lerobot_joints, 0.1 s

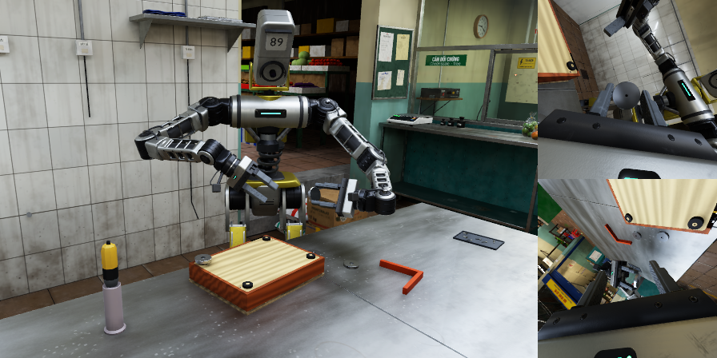R joints 63 46 -68 99 -76 47 86, 490 -49 232, 18 81 -56, -68 -31 -67, 74. L joints 53 28 -56 49 -37 107 -45, 442 114 211, -52 -85 -1, -48 28 83, 47. Torso joints 437. Base. Camera 1701 -193 587, -96 12 -25, 11 99 2
{"right_j1.pos": 62.6, "right_j2.pos": 45.6, "right_j3.pos": -68.4, "right_j4.pos": 99.1, "right_j5.pos": -76.2, "right_j6.pos": 46.6, "right_j7.pos": 85.9, "right_grip.pos": 67, "left_j1.pos": 53.4, "left_j2.pos": 27.5, "left_j3.pos": -55.9, "left_j4.pos": 48.7, "left_j5.pos": -37.5, "left_j6.pos": 106.6, "left_j7.pos": -44.9, "left_grip.pos": 43, "t1.pos": 437.3, "forward.pos": 0.0, "left.pos": 0.0, "turn_left.pos": 0.0}

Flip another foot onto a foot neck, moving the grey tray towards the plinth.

{"right_j1.pos": 62.6, "right_j2.pos": 45.6, "right_j3.pos": -68.4, "right_j4.pos": 99.1, "right_j5.pos": -76.0, "right_j6.pos": 46.8, "right_j7.pos": 86.3, "right_grip.pos": 67, "left_j1.pos": 47.0, "left_j2.pos": 23.9, "left_j3.pos": -50.4, "left_j4.pos": 46.7, "left_j5.pos": -29.8, "left_j6.pos": 103.9, "left_j7.pos": -49.4, "left_grip.pos": 34, "t1.pos": 437.3, "forward.pos": 0.0, "left.pos": 0.0, "turn_left.pos": 0.0}
